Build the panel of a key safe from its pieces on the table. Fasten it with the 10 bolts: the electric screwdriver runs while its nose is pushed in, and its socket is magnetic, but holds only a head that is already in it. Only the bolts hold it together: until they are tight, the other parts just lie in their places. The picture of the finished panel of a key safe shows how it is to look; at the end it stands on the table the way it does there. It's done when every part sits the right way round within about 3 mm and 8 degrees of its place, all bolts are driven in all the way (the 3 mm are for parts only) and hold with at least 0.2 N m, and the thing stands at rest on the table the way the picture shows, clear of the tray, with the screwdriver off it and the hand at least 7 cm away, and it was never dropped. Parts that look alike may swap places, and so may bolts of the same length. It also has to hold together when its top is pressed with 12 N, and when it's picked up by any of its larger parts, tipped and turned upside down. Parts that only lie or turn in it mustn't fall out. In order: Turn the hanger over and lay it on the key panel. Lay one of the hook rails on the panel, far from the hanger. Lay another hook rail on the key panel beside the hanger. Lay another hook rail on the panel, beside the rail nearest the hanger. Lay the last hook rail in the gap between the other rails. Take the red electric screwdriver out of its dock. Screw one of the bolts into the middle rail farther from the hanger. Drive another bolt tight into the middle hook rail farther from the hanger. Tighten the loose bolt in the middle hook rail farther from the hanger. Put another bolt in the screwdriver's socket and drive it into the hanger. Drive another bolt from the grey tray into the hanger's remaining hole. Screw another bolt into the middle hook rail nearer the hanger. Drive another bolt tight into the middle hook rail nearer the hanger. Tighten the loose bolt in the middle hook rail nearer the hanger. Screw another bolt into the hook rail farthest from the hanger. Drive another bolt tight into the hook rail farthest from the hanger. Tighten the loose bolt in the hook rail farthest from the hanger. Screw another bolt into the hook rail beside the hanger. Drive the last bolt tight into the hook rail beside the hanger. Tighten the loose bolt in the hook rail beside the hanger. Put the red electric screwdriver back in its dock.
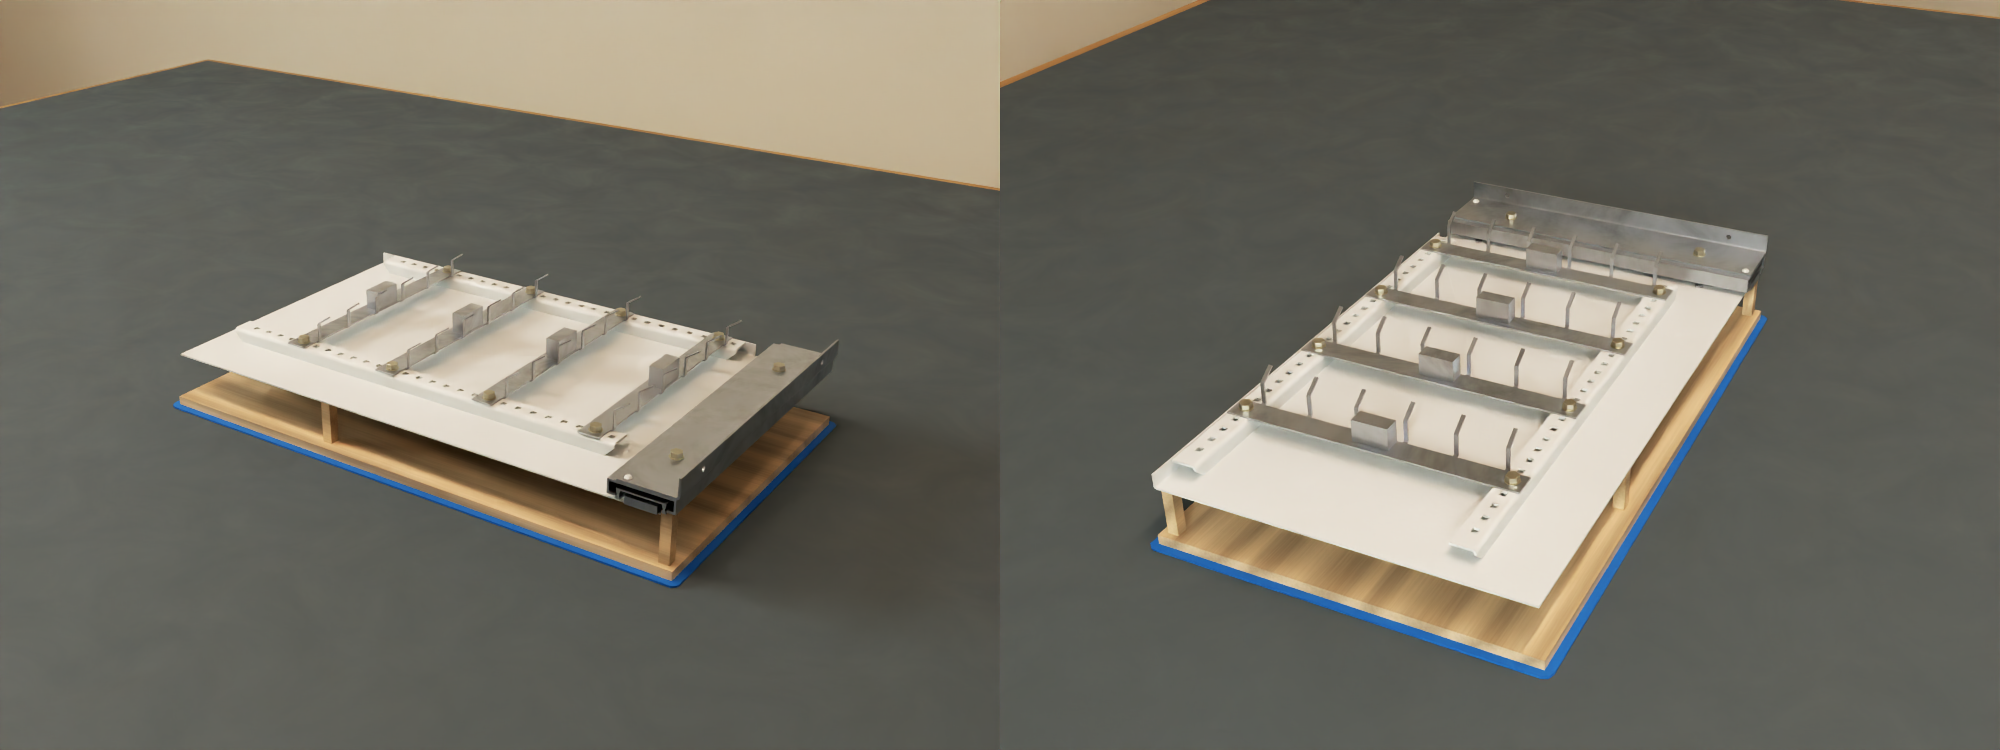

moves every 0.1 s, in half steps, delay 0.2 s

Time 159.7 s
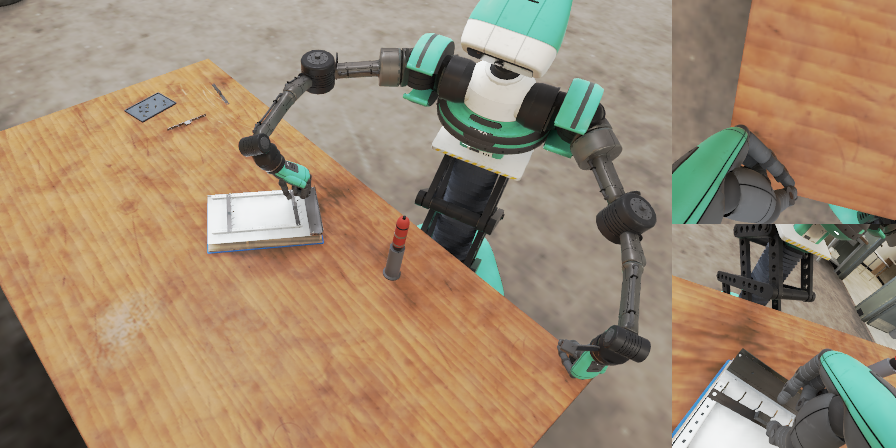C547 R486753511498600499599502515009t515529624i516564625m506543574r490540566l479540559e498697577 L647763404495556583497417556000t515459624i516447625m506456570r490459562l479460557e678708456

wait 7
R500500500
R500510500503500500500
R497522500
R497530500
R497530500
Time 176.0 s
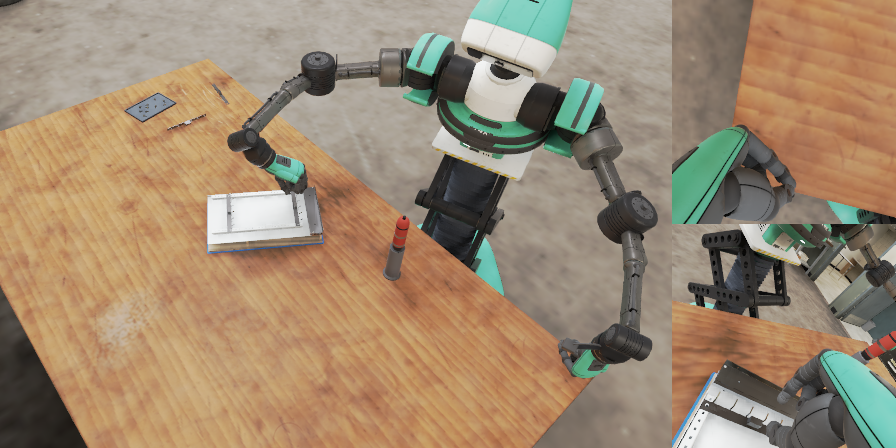C547 R484747511509600501600491498010t515529624i515565626m506543574r490540566l479539559e498696575 L647762404495556583497417556000t512455623i518450624m506456567r490459560l479460555e679707456

R478498494500562503500e501490554 L509478492489506500500m500499498r500499498l500500498
R478500494500562503500 L510476490486508500500m500499498l500499498
R478502494499562501500 L510476490486508500500m500499499
R478502494499562501500 L509480489484508501500
R478502494500562503500 L510482488484510501500
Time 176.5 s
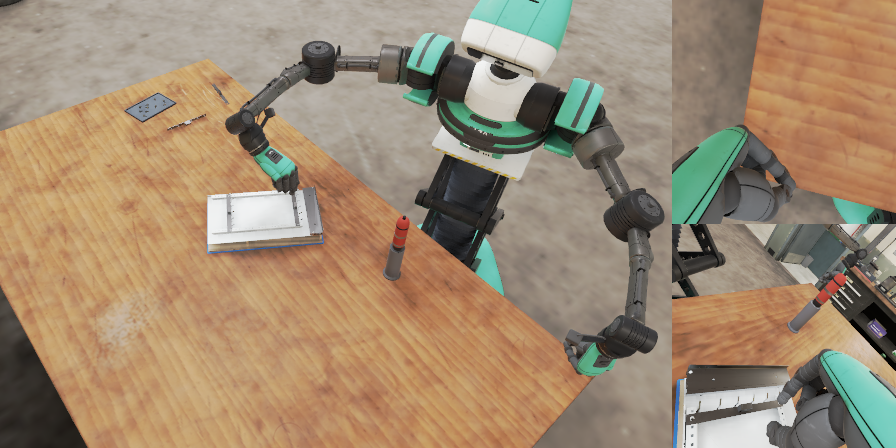C547 R478746509507600498585493447010t515529624i515565626m506543574r490540566l479539559e498695588 L648757402498561579500421561000t511454622i517450624m506456563r490457557l479459552e683705457

R479502492500562503500 L512486489482512501500
R478502491501562501500 L513486488482512501500
R478502491501562501500 L513488488482510501500
R478502491501562501500 L512488489480510502500
R479504492500562503500 L513490488480510502500
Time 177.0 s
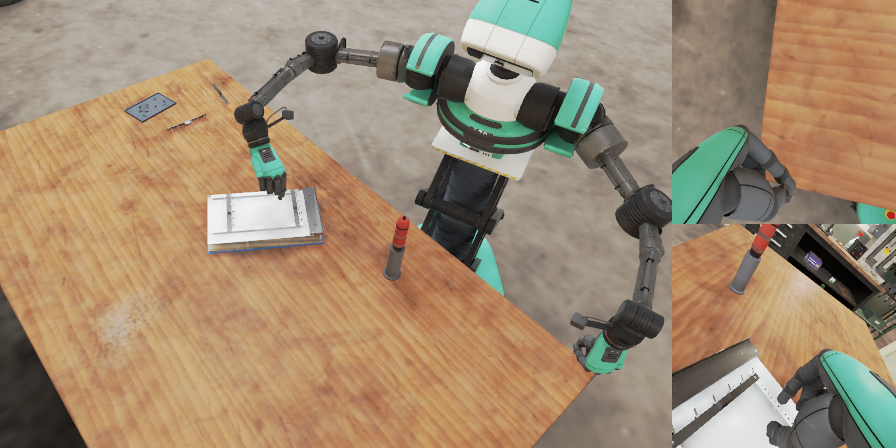C547 R473746506504600496545494411010t515529624i515565626m506543574r490540566l479539559e500694600 L651754399505573569506431572000t511454622i517450624m506455563r490457556l479458551e690704458

R478504494501562501500 L515490486481512504500
R479502492501562501500 L515488486481512504500
R478502491500562500500 L513488488481510504500
R478502491500562500500 L513490488481510504500
R478502494501562501500 L513492488480512505500
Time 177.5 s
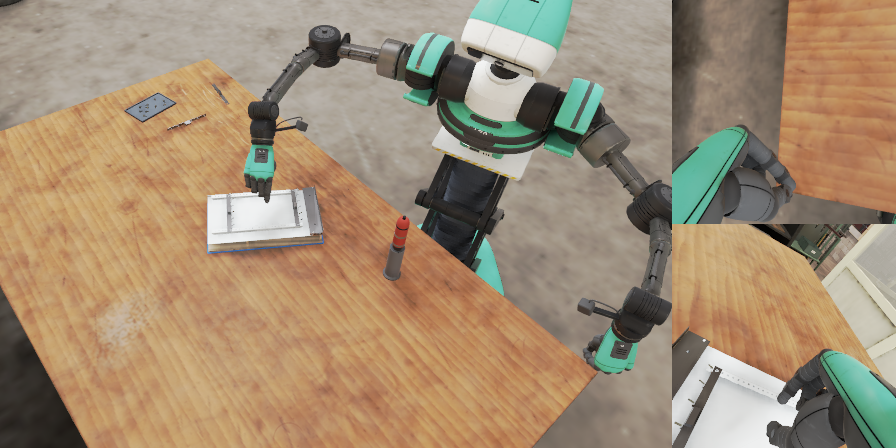C547 R467747504501600496493496400010t515529624i515565626m506543574r490540566l479539559e502693606 L655751395509583555515444582000t511454622i517450624m506455563r490457556l479458551e697703461

R479502492503562500500 L513492488480512505500
R479502492503562500500 L515490486480510505500
R478502491501562499500 L515490486481510506500
R476502489501562499500 L515490486481512506500
R476502489503564500500e489500456 L513490488481512506500
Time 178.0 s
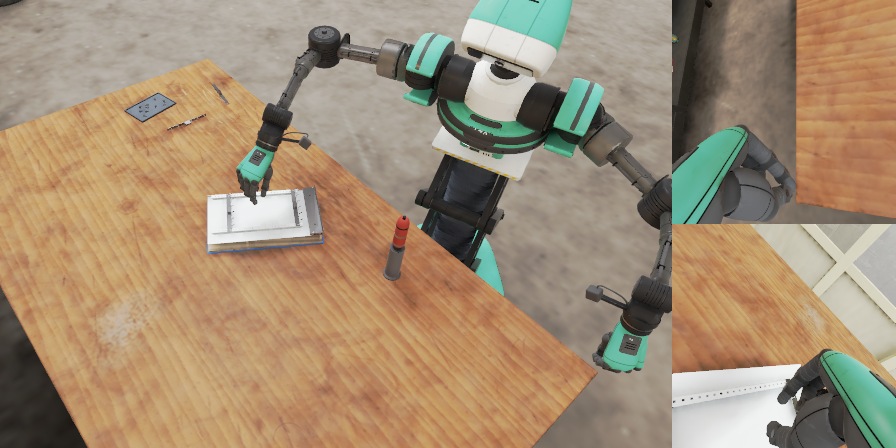C547 R461748502499600497443497418010t515529624i515565626m506543574r490540566l479539559e502693605 L658749391510592539525460588000t511454622i517450624m506455563r490457556l479458551e704702465

R476502492503564500500 L513492488481510506500
R476500492503564500500 L513492488481510506500
R476506495501562499500e488502440 L516494488483510508500
R476504492501562499500 L515492486483512508500
R476502492501562499500 L515494486483512508500
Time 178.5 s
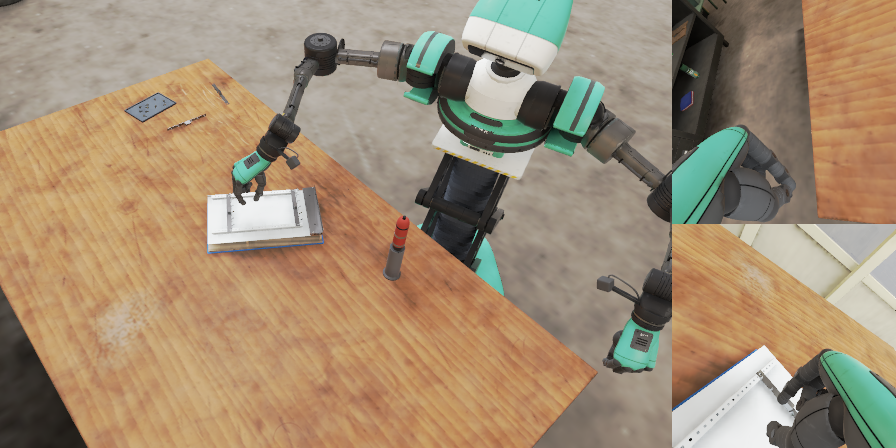C547 R455749500499600498408499460010t515529624i515565626m506543574r490540566l479539559e499694594 L661747387508597523535476590000t511454622i518450624m506455563r490457556l479458551e711701469

R478498491501562499500 L515488486483510508500
R478502494501564499500 L514494492487508507500
R479502492501564499500 L510494493488506505500
R481504491501562499500 L507496493490506504500
R482504492501552499500 L507496493491506505500
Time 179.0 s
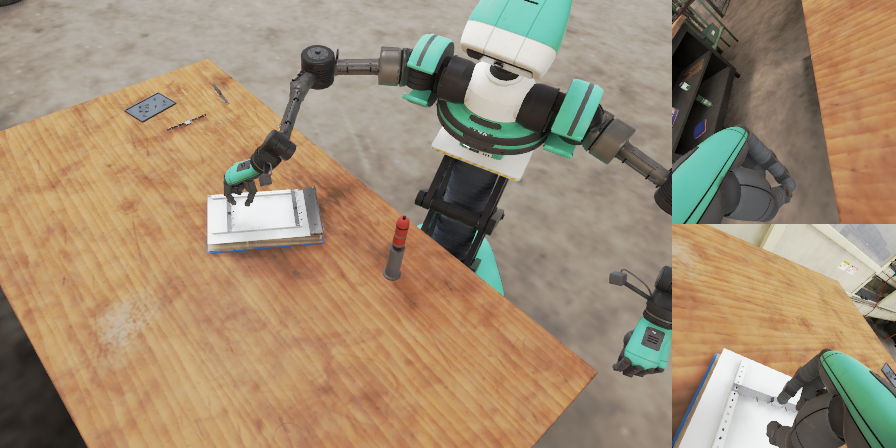C547 R449749498500600499401500513010t515529624i515565626m506543574r490540566l479539559e498695578 L665746383504600508545491589000t511454622i518450624m506455563r490457556l479458551e717700473

R486502494501540499500 L507494493491506505500
R493500498500524500500
R499500501500510500500
L501500501499500501500
hold
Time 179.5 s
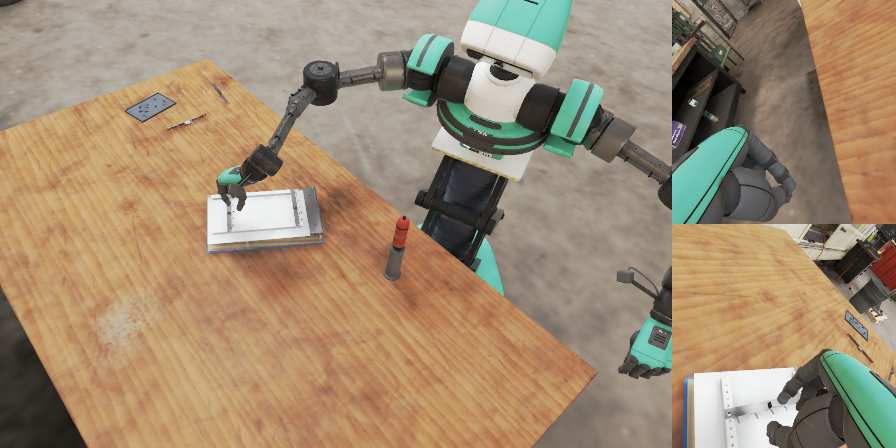C547 R445750496501600499414501551010t515529624i515565626m506543574r490540566l479539559e500696562 L666745381500600500549500587000t511454622i518450624m506455563r490457556l479458551e719699475

R500500500500500500500
L500498500
hold
hold
B499497498
B498489492
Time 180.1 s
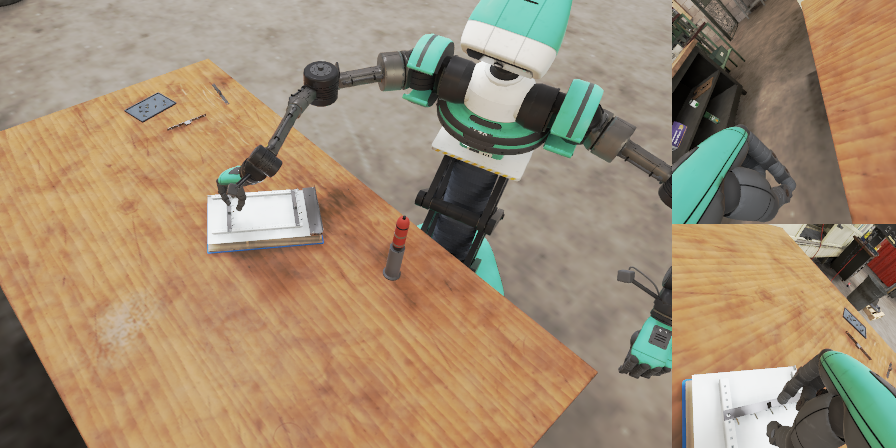C547 R444750496501600499415501552010t515529624i515565626m506543574r490540566l479539559e500696562 L667745381500600500549500587000t511454622i518450624m506455563r490457556l479458551e720699476

L499498501 B495479485
B493469478
B490461471
B488453465
B486448461
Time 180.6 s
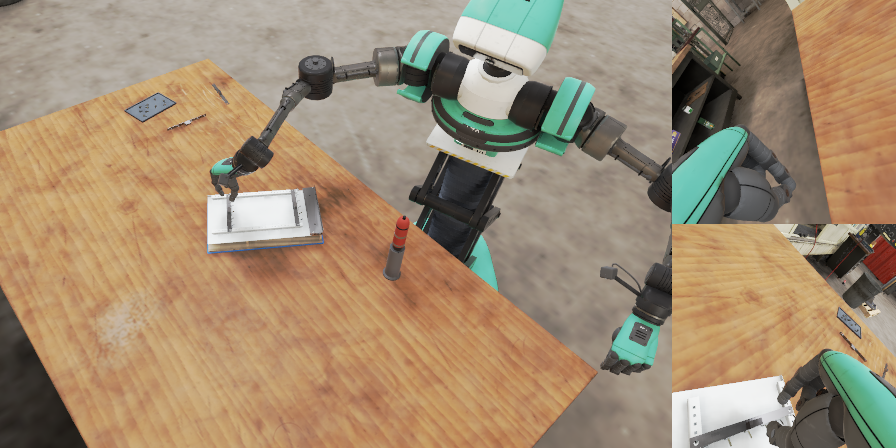C547 R437750508500600500417501555010t515529624i515565626m506543574r490540566l479539559e494696572 L654745384499600500552500585000t511454622i518450624m506455563r490457556l479458551e711699478

B486443458
B485441456
B485440456
B485442457
B486446460
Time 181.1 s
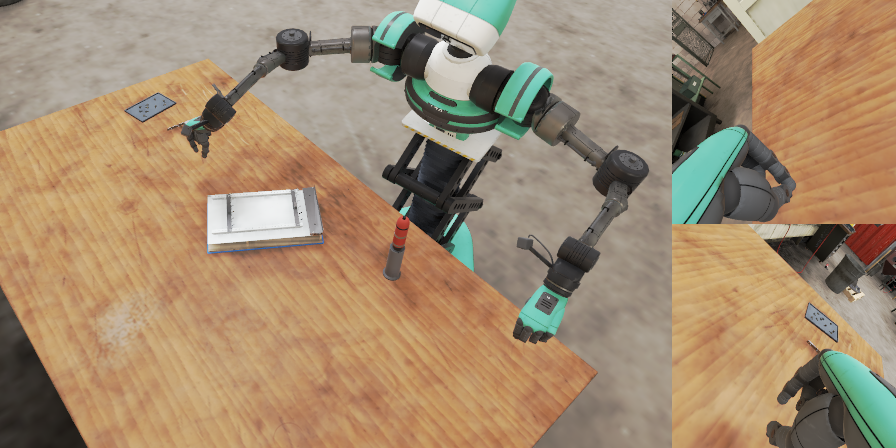C547 R410750554501600499425501566010t515529624i515565626m506543574r490540566l479539559e477696609 L609745402500600500563500577000t511454622i518450624m506455563r490457556l479458551e678699486

B487451464
R503496497 B490458469
B492466475
B494476482
B497486489
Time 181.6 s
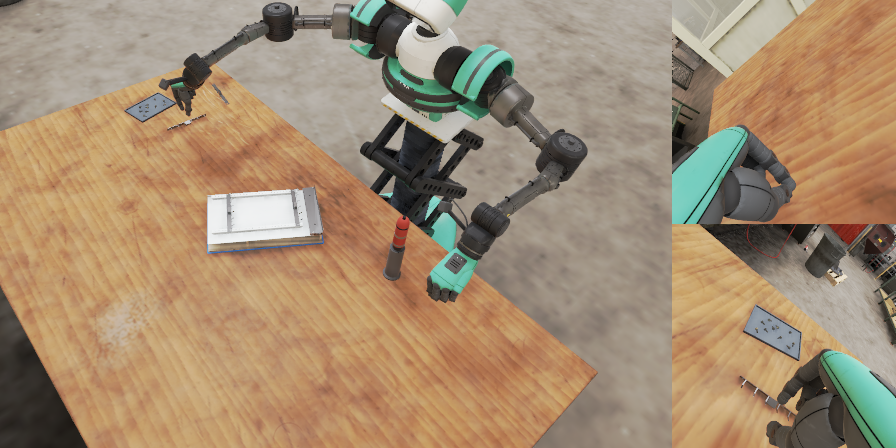C547 R391750603501600499435501576010t515529624i515565626m506543574r490540566l479539559e465696648 L568744426500600500573500568000t511454622i518450624m506455563r490457556l479458551e647699500

hold
hold
hold
hold
hold
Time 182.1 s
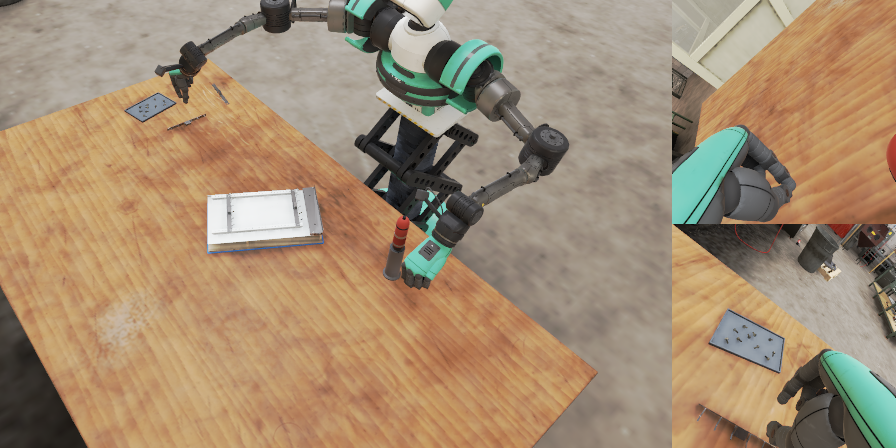C547 R387750616501600499437501578010t515529624i515565626m506543574r490540566l479539559e462696659 L558744432500600500576500566000t511454622i518450624m506455563r490457556l479458551e640699503

hold
hold
hold
hold
hold
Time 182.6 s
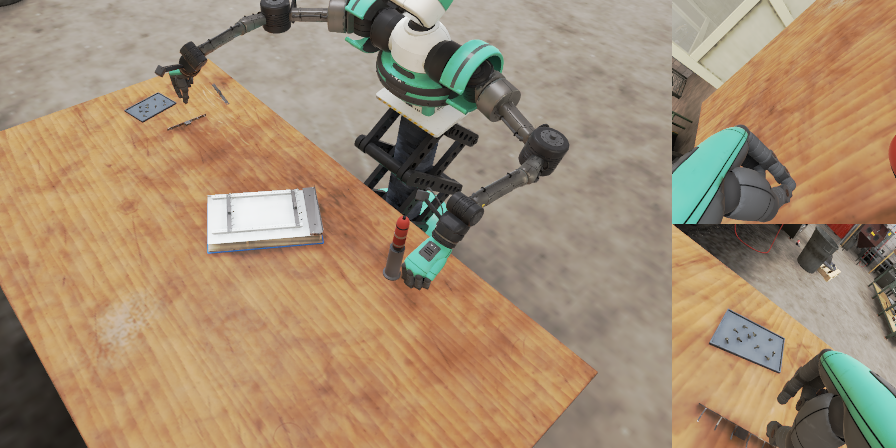C547 R388750616500600499437501578010t515529624i515565626m506543574r490540566l479539559e462696658 L558745432500600500576500566000t511454622i518450624m506455563r490457556l479458551e640699503

hold
R503510500
R507538499
R510552499500502500500
R507538499
hold
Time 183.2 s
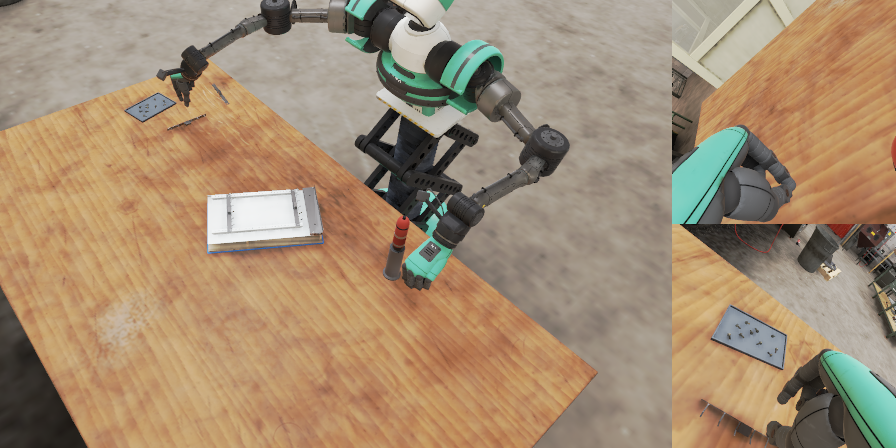C547 R389755615500600499437501578010t515529624i515565626m506543574r490540566l479539559e462698659 L558745432500600500576500566000t511454622i518450624m506455563r490457556l479458551e640699503

hold
hold
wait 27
R500502503t501497500i500503500
R504514510499498499500t501495500i500505500
R508528517499496499500t500496500
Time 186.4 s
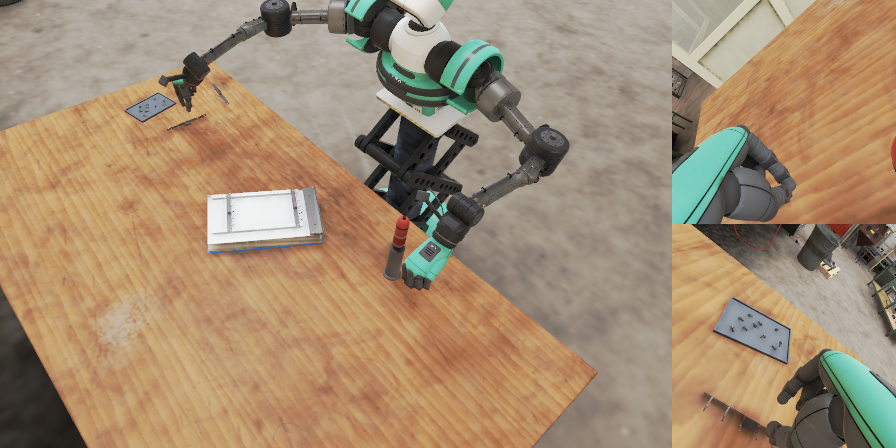C547 R389758615500600499438501579010t515529624i515565626m506543574r490540566l479539559e463699658 L558745432500600500576500566000t511454622i518450624m506455563r490457556l479458551e640699503

R511544523500496500500
R512550524500496500500
R505544517
R500530511
R496514507
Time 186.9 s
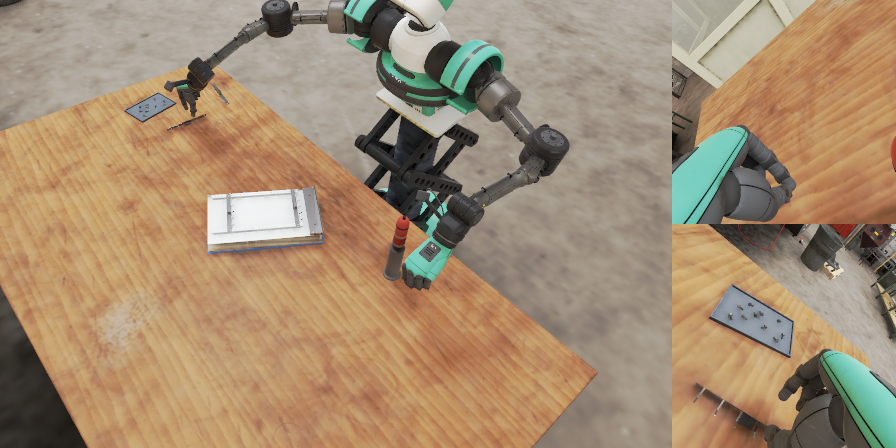C547 R391766619501600499436502577016t515525624i515569626m506543574r490540566l479539559e463702663 L558745432500600500576500566000t511454622i518450624m506455563r490457556l479458551e640699503

R493504510
R491498511
R491496511
R494486508
R497474503
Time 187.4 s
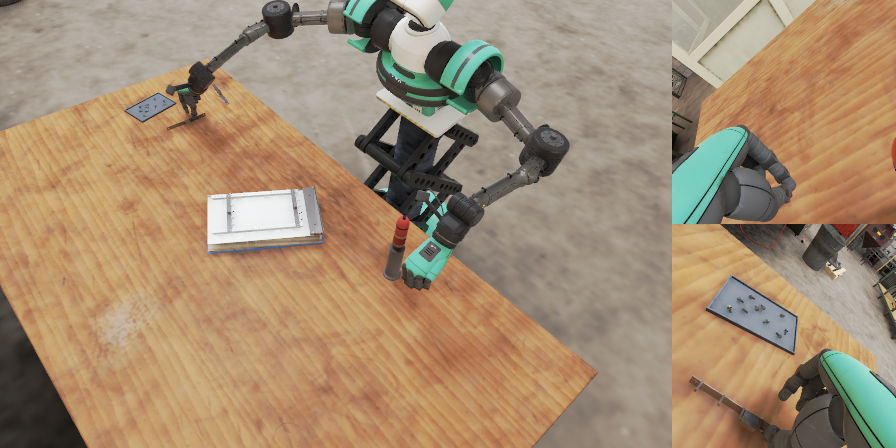C547 R390770622501600499436502577017t515525624i515569626m506543574r490540566l479539559e464703664 L558745432500600500576500566000t511454622i518450624m506455563r490457556l479458551e640699503

R496462484500502500500
R494458470500506500500e494482470
R491462464500506500500
R491472470500506500500
R494486481500504500500
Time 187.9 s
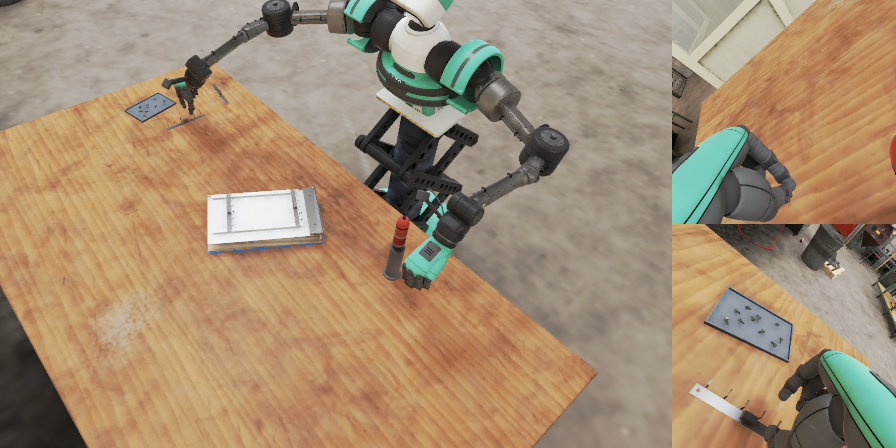C547 R388763620501600498437502578017t515525624i515569626m506543574r490540566l479539559e463701662 L558745432500600500576500566000t511454622i518450624m506455563r490457556l479458551e640699503

hold
hold
hold
hold
hold
hold
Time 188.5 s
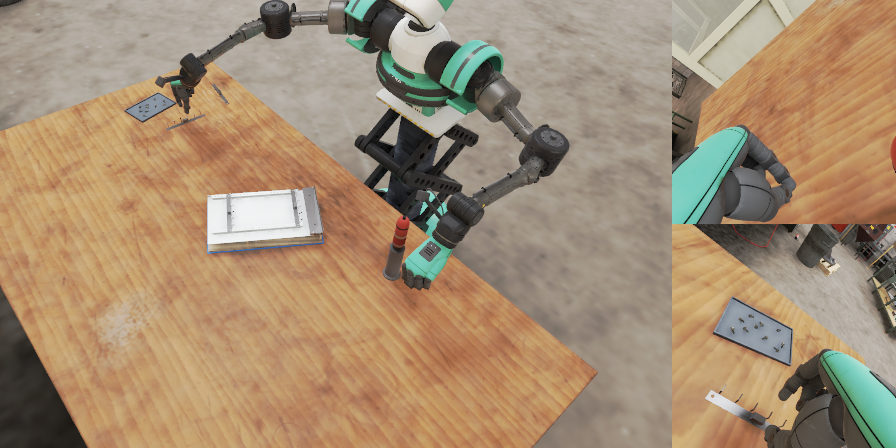C547 R387760616501600498439502580017t515525624i515569626m506543574r490540566l479539559e462700656 L558745432500600500576500566000t511454622i518450624m506455563r490457556l479458551e640699503

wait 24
R500512500
R499530501
R499544501
R499546501501500501500
R500538500
R500526500
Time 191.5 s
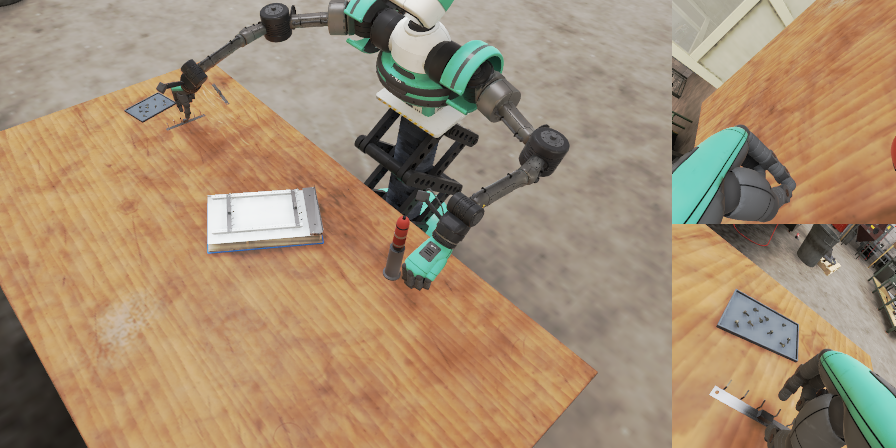C547 R387766616501600498439502580017t515525624i515569626m506543574r490540566l479539559e463702655 L558745432500600500576500566000t511454622i518450624m506455563r490457556l479458551e640699503

R500512500
hold
hold
hold
hold
hold
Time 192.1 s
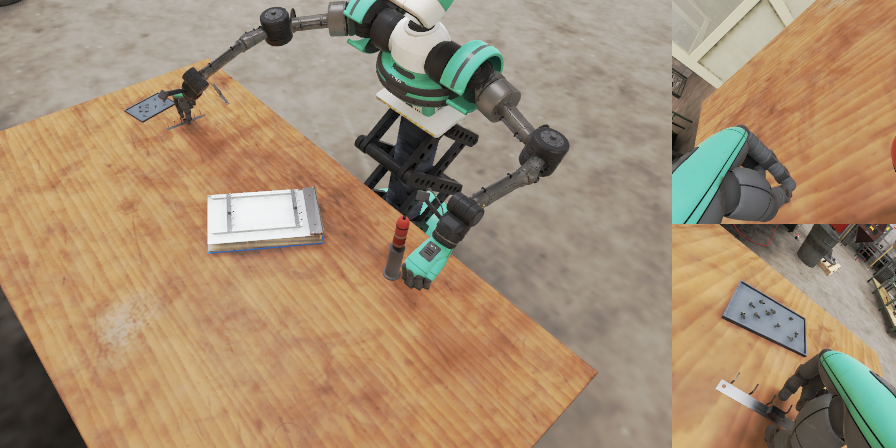C547 R387771616500600499439501579017t515525624i515569626m506543574r490540566l479539559e463705654 L558745432500600500576500566000t511454622i518450624m506455563r490457556l479458551e640699503

R500500500
R500502500
hold
R501502501
hold
Rt500504500i500495500
R500500500t500505500i500494500
Rt500505500i500494500
Rt500504500i500493500
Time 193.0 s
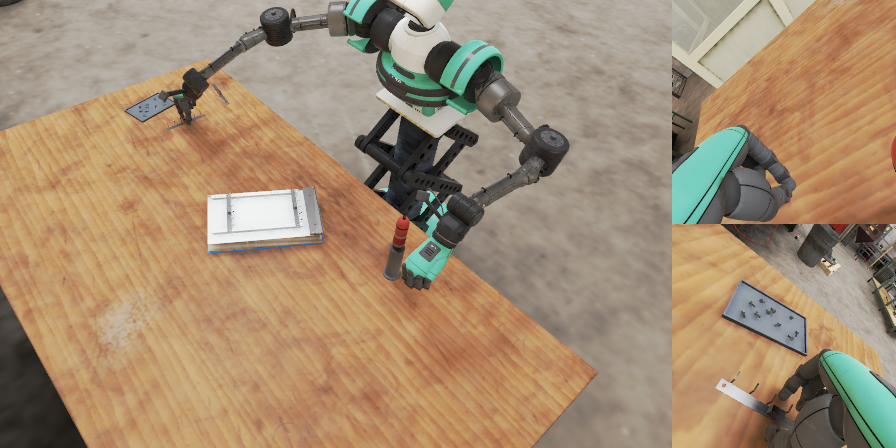C547 R387771616500600499439501579016t515525624i515569626m506543574r490540566l479539559e463705654 L558745432500600500576500566000t511454622i518450624m506455563r490457556l479458551e640699503

Rt500504500i500493499
Ri500493499
Rt500504500i501493500
Rt500504500
Rt500504500i501495500
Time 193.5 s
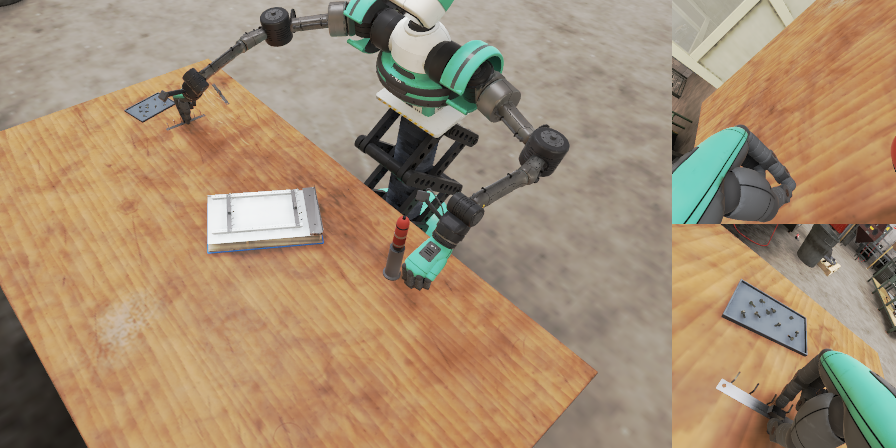C547 R387771616500600499439501579004t515532624i516558625m506543574r490540566l479539559e463705654 L558745432500600500576500566000t511454622i518450624m506455563r490457556l479458551e640699503

Rt500504500
Rt500502499i501494498
R500502500t500507498i501491497m501500498r500501498l500500498
Ri501491497m501500497r500500497
Rt501509497l500500497
Rm500500497r500500497
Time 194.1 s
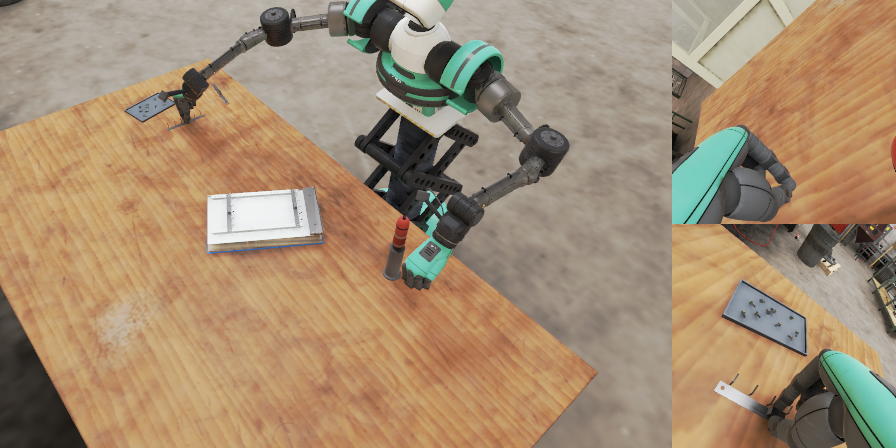C547 R387771616500600499439501579000t515535624i516554626m506543573r490540565l479539559e463705654 L558745432500600500576500566000t511454622i518450624m506455563r490457556l479458551e640699503

Rt501508498m500500497r500500497l501500498
Rt501507498i501491497m500500497r500500497l501501498
Rm500500497r500500497l500501498
Rm500500497l500500498
Rr500501498l500500498
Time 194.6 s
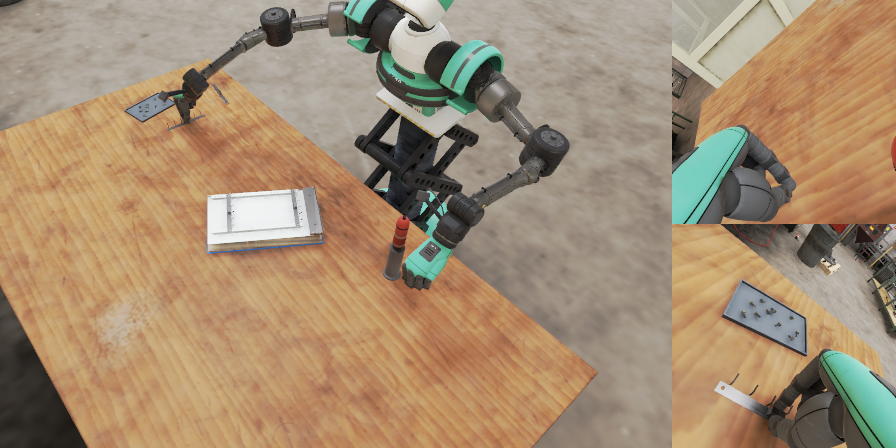C547 R387771616500600499439501579000t515535624i516554626m507543568r490540561l479540555e463705654 L558745432500600500576500566000t511454622i518450624m506455563r490457556l479458551e640699503

Rm500501498l500501498
hold
Rm500501499r499501499
Rr499501499
Ri501492498
Rr500501499
hold
Rt501508498
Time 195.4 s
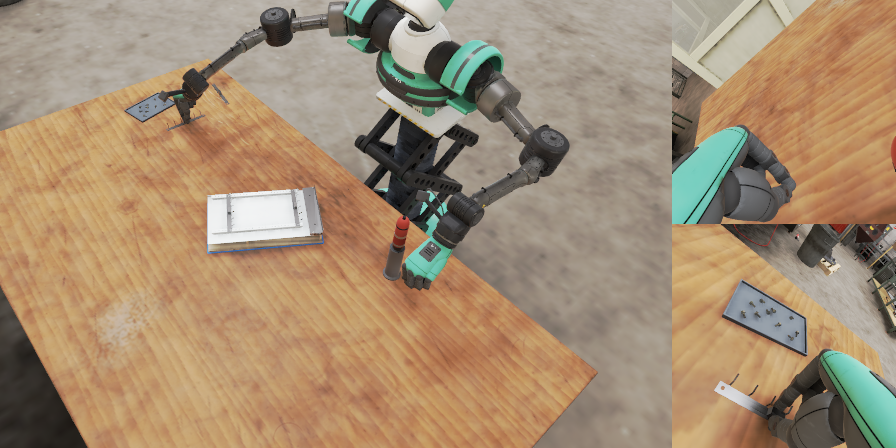C547 R387771616500600499439501579000t515535624i516553626m507545565r490542558l479541552e463705654 L558745432500600500576500566000t511454622i518450624m506455563r490457556l479458551e640699503

hold
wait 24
R500498500
R500488500
R503474497500496500500
R509462492500484500500t502509497
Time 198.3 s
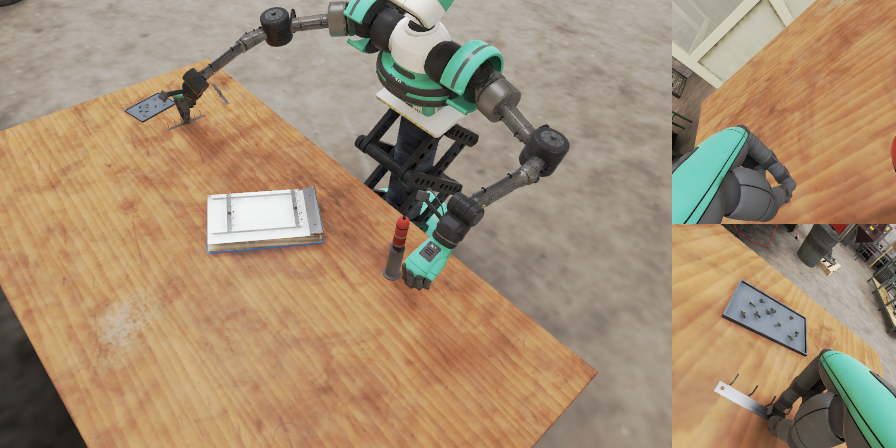C547 R387771616500600499439501579000t515535625i516553626m507545565r490542557l479541552e463705654 L558745432500600500576500566000t511454622i518450624m506455563r490457556l479458551e640699503

R515458486500472500500i501493497
R518466484500462500500
R518478481500458500500
R518486481499458499500i501495498
R518488481499460499500
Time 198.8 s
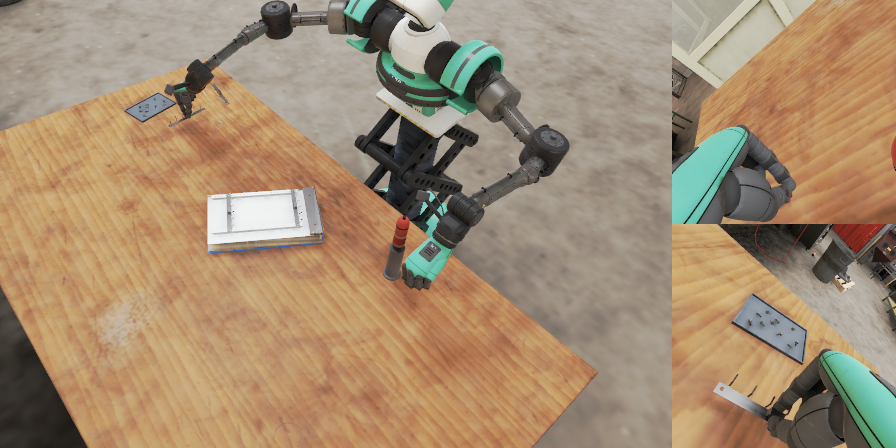C547 R389763613500600499427501568000t515534625i517552626m507545565r490542557l479541552e463702661 L558745432500600500576500566000t511454622i518450624m506455563r490457556l479458551e640699503

R519492482500460500500
R519494482500458500500
R519496482500458500500
R519496482499460499500e507488531
R519496482499460499500
